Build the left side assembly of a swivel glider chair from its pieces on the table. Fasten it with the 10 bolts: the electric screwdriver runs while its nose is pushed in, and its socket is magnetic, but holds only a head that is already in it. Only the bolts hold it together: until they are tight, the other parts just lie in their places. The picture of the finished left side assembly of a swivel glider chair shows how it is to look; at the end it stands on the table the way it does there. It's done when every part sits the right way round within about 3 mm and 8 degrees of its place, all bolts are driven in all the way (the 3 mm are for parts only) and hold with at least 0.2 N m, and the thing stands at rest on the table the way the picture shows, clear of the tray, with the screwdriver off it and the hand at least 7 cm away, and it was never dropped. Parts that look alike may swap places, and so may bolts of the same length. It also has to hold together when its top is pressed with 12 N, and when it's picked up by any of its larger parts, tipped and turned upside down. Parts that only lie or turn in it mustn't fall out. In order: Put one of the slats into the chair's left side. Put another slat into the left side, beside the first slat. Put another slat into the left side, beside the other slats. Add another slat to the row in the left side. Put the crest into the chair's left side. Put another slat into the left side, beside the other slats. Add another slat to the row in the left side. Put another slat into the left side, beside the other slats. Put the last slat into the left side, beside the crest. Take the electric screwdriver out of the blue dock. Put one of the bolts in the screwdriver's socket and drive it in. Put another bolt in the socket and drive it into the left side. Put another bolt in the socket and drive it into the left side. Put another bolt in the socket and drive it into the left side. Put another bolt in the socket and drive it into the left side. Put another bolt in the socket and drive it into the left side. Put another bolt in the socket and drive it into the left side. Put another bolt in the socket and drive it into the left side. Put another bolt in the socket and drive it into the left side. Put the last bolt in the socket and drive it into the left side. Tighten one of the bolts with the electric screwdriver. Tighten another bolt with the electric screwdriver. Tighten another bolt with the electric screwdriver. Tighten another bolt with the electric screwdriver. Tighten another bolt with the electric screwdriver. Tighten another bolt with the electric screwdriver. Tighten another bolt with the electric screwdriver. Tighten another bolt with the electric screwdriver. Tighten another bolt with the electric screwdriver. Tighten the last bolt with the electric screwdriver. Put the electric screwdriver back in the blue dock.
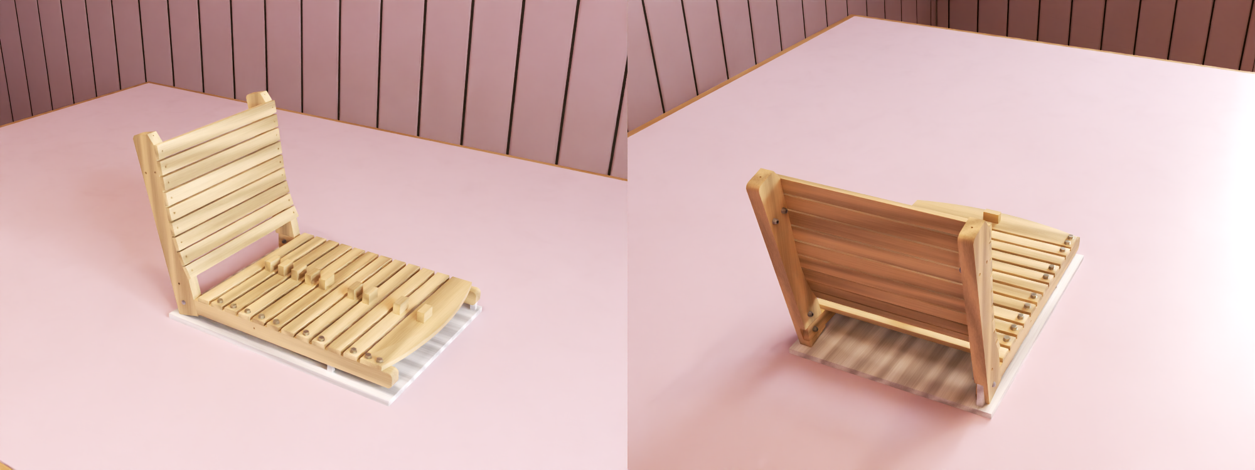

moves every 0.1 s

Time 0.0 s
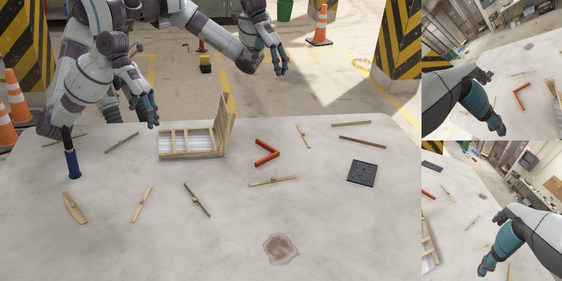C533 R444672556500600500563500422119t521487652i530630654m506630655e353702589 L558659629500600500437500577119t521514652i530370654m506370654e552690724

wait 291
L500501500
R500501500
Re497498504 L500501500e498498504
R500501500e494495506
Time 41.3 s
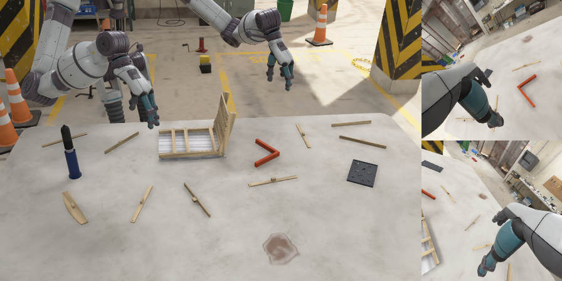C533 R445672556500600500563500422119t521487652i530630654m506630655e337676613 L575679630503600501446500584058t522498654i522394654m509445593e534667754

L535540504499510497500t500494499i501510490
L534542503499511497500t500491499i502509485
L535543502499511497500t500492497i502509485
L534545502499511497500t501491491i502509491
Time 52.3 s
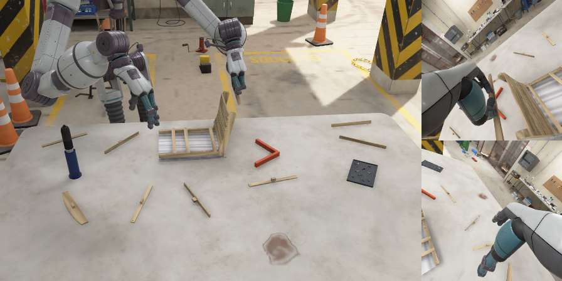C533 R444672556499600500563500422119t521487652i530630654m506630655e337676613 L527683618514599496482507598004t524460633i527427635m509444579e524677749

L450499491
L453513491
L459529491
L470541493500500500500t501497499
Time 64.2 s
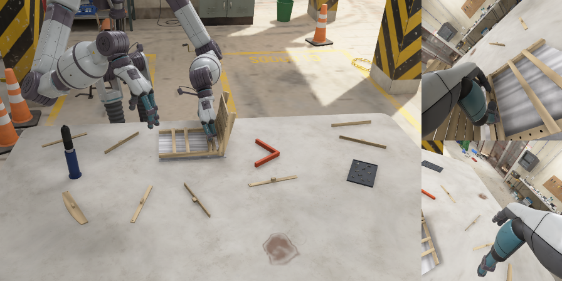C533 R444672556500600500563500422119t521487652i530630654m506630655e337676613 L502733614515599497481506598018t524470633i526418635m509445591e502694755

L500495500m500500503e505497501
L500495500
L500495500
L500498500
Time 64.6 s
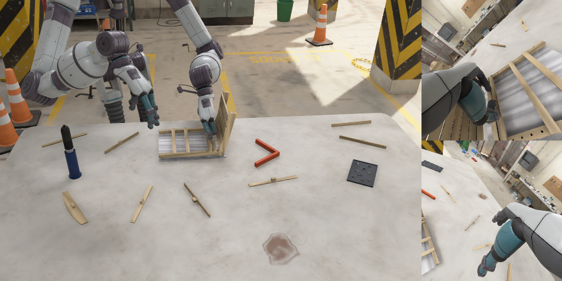C533 R444672556500600500563500422119t521487652i530630654m506630655e337676613 L502731614515599497481506598015t524467633i526418635m509445593e503693754

hold
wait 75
Ri499500500m500492500
Ri496500500m500468494
Ri493500499m501439471
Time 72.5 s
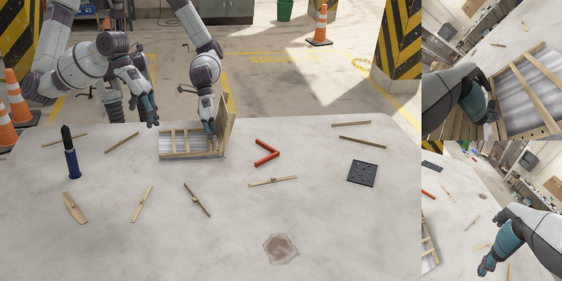C533 R444672556500600500563500422116t521486652i528629654m506616653e337676613 L502731614515599497481506598015t524467633i526418635m509445593e503693754

Ri493500499m502438446
Rm502464454
hold
Rm501497491
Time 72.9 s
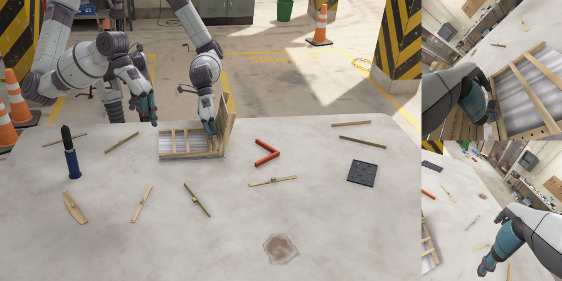C533 R444672556500600500563500422086t521486652i521629653m508555600e337676613 L502731614515599497481506598015t524467633i526418635m509445593e503693754

Rm501499493
hold
hold
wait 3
R501500499t500501500i500492502 L500499500
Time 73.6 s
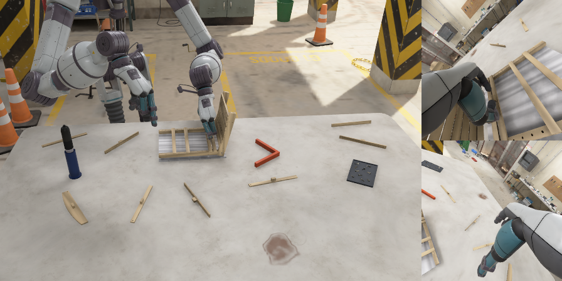C533 R444672556500600500563500422085t521486652i521629653m509554593e337676613 L502731614515599497481506598015t524467633i526418635m509445593e503693754

R507504494t500505501i500488502 L501489500
R514509487500501500500t500508501i500487501 L501476500500501500500
R523515479499502500500t500509501i500489500 L502463503500502501500
R530520473498503501500t500510500i500490500 L503455508500502502500
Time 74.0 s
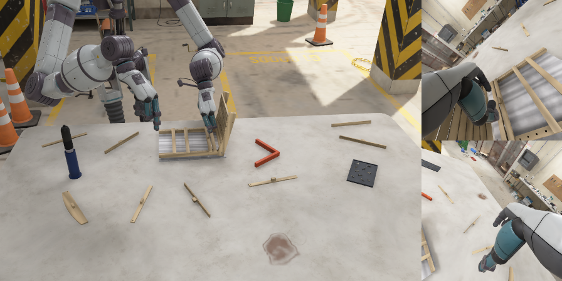C533 R450676550499600500562500421069t522495653i521613654m509554593e342676612 L502721614515599496483506598015t524467633i526418635m509445593e506691753

R533526472497504501500t500510500i500490499 L504451510500502503500
R532528473497505501500t500510500i500490494 L505450510501503503500
R529531474497505501500t499510500i501490488 L507449513502503503500
R527533474496506500500t500510497i502491484 L507449515502503503500
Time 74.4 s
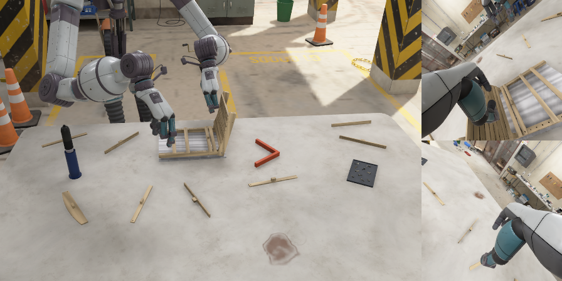C533 R464688538497600498556500417049t521507653i522598648m509554593e356677611 L504700619511599496486505599015t524467633i526418635m509445593e514686753

R526536476495506500500t501510491i503492488 L508451519501504503500
R526539478496506501500t503511483i502492493 L509453524501504503500
R524540479496506501500t502509484i501497498 L512459531502503503500
R522542480496506501500t501508490i500497500 L514466538502503504500
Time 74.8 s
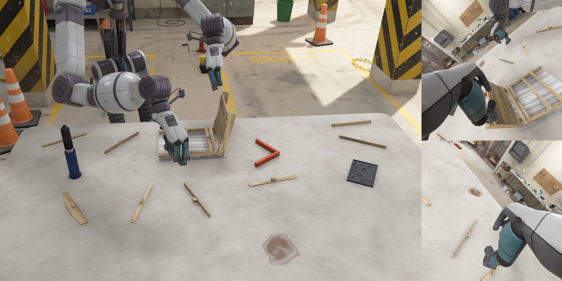C533 R474704528495600494549497413029t524522637i525589635m509554593e369678612 L508680630508600497491504600015t524467633i526418635m509445593e523678756

R519544482496505501500t500509496i500496500 L516478544502504504500
R517544486496505501500t499499502i500498500 L518489548502504503500
R512544492496504501500t500502500i501494498m500500497 L520497551501503503500
R507541496497503500500t501510496i502488496m500499496 L520502552501503503500
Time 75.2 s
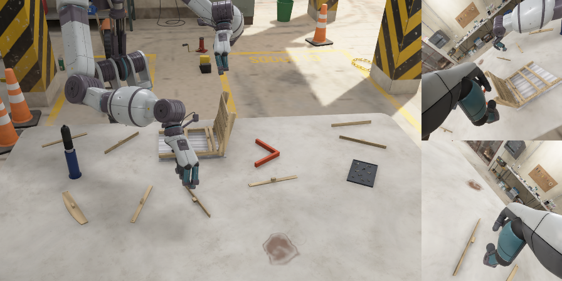C533 R481723522492599491542495410023t524527635i525585635m509554592e379679615 L515674649504600498497502600015t524467633i526418635m509445593e529671777

R502535498498502500500t501515494i502486495m500500496e504505506 L518506551502503503500
R501530500498501500500t500501500i499505502m500500503 L517509547502503503500
R500524500m500500503 L514514539
R500516499 L511517530501501501500
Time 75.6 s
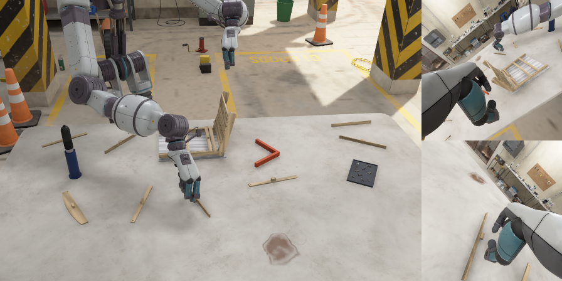C533 R482736521491599489541494409014t524534633i526582635m509554592e381681618 L522677669501600499500501600015t524467633i526418635m509445593e529661802

R499509499m500501501 L507518519
L504517511
Rm500500501 L502511505
R500500499
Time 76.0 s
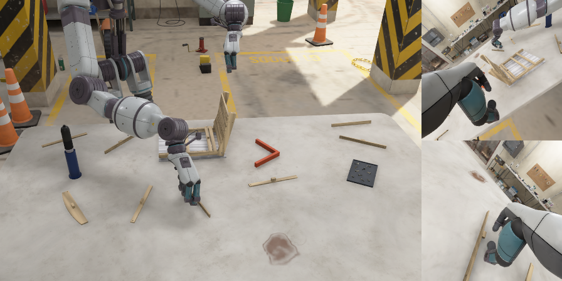C533 R482739521492599489541493409018t524532634i525585635m509555593e381681618 L524684675500600500501500600015t524467633i526418635m509445593e526659811

L500501500
hold
hold
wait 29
R501503500
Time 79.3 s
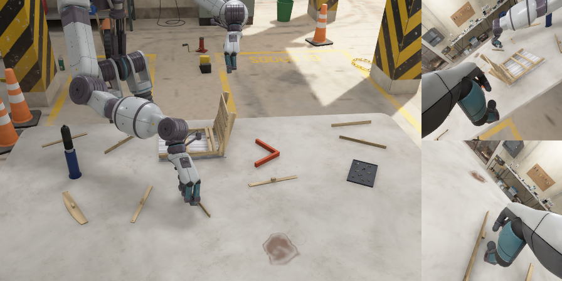C533 R482739521492599489541493409018t524532634i525585635m509554593e382681618 L524684675500600500501500600015t524467633i526418635m509445593e526659811

R501507499
R502510499
R502510499
R504508501
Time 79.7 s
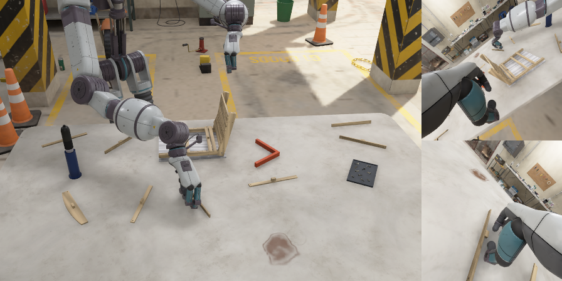C533 R483742521491599489541494409018t524532634i525585635m509554593e383681618 L524684675500600500501500600015t524467633i526418635m509445593e526659811

R507504503
R508502505
R507501505
R507500504
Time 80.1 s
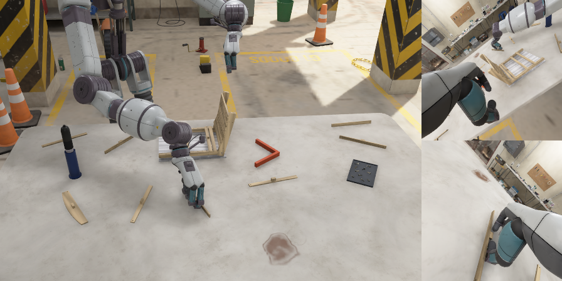C533 R486743522492599489541494409017t523532633i525585635m509554593e386681619 L524684675500600500501500600015t524467633i526418635m509445593e526659811

R507499503
R506498503
R506497503t501500500
R506496503
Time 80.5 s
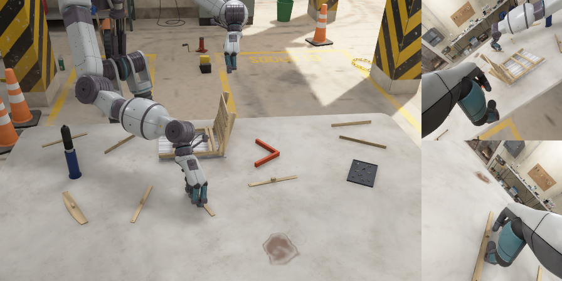C533 R488742523491599489541494409018t524532633i525585635m509554593e387681620 L524684675500600500501500600015t524467633i526418635m509445593e526659811

R506496503
R506496503
R506496503
R505496503
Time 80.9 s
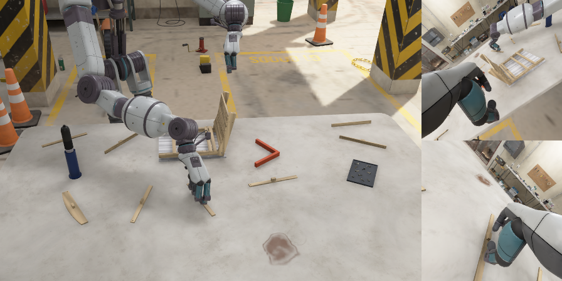C533 R491741525492599489541493409018t524532633i525585635m509554593e389681620 L524684675500600500501500600015t524467633i526418635m509445593e526659811

R504495503
R503496502
hold
hold
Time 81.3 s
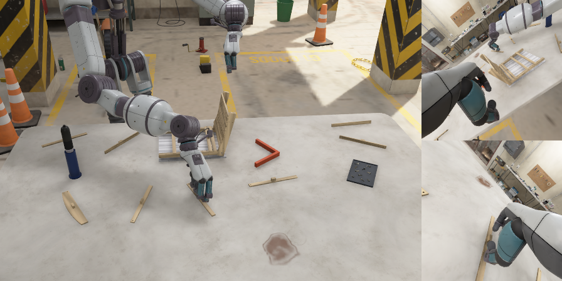C533 R492739526491599489541493409018t524532633i525585635m509554593e390680620 L524684675500600500501500600015t524467633i526418635m509445593e526659811

hold
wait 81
R500499500501500498500t500501500i500499500
R500498500503500494500t500503499i501497499m500500498
R500498500505500491500t500507498i501494498m500499496
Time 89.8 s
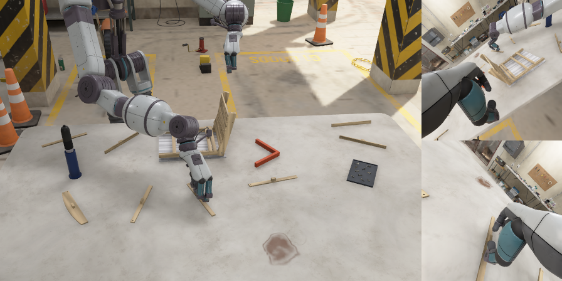C533 R493739526495599491541494409016t525533633i526584635m509554593e389681620 L525684675500600500501500600015t524467633i526418635m509445593e526659811

R499498500507500487500t500509497i501491497
R498498499508500485500i501494498m500500496e484503499
R497500499509500485500t499496502i499504502m500501503
R499500499507500487500t500493503
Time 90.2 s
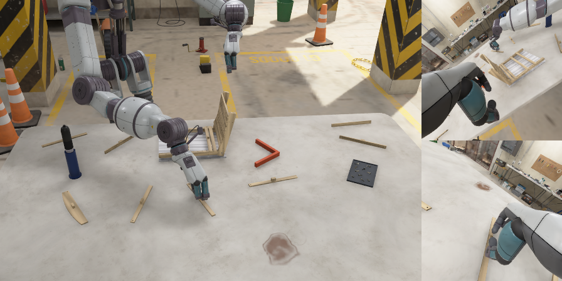C533 R493738526515599502540496408006t524540631i527577633m509554589e383682620 L524684675500600500501500600015t524467633i526418635m509445593e526659811

R499504499504500492500t500494502
R500505500502500496500
R501502500501500498500
hold
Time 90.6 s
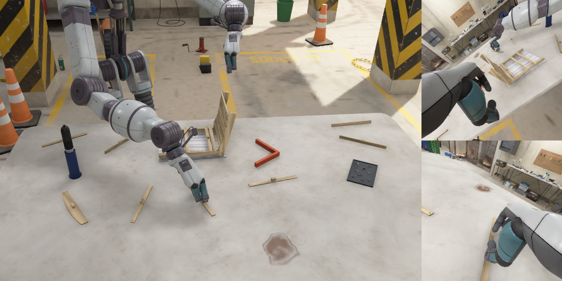C533 R493739526523597506539497408014t524534633i526582635m509554593e382683621 L524684675500600500501500600015t524467633i526418635m509445593e526659811

hold
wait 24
R500502500
R499504500
R499506499
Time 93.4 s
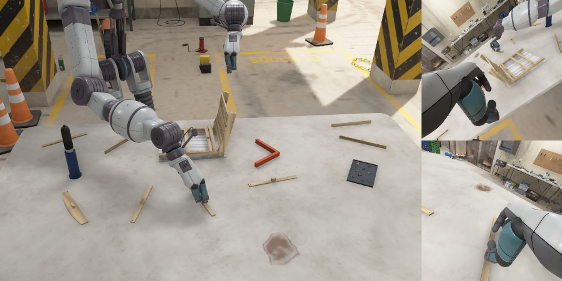C533 R493740526523597506539497408014t524534633i526582635m509554593e382683621 L524684675500600500501500600015t524467633i526418635m509445593e526659811

R500505499
R500504500
R500503500
hold
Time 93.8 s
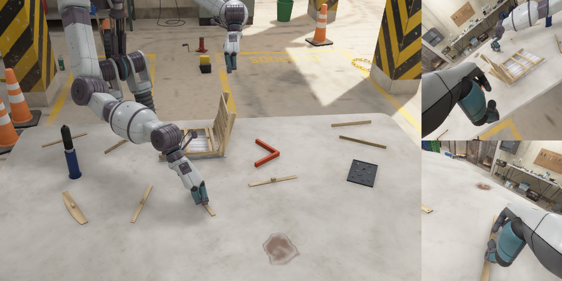C533 R493742526523597506539497408014t524534633i526582635m509554593e382683621 L524684675500600500501500600015t524467633i526418635m509445593e526659811

hold
Rt500501500i500499500
Rt500505500i501495500
hold
Ri501495500
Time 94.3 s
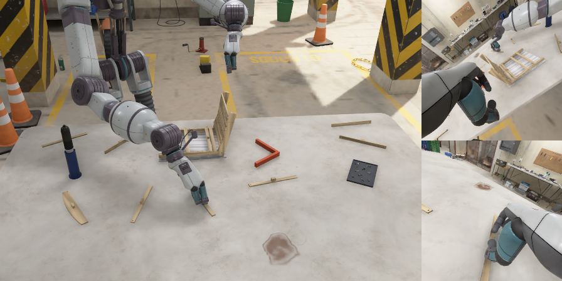C533 R493742526523597506539497408009t525537633i526578635m509554593e382683621 L524684675500600500501500600015t524467633i526418635m509445593e526659811

Ri500495500
Ri500495500
Rt499496500i500495500
Rt500499500i500499499
